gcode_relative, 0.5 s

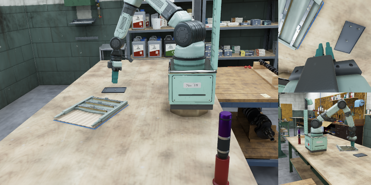R 423 -191 860, 13 7 -99, 46 -89 0, 12. Camera 81 1213 1284, 13 -93 -33, -99 -12 -5

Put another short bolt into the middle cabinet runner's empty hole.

G91 G1 X19.0 Y-64.0 Z-12.8 A4.3 B-7.4 C28.1 S14.8
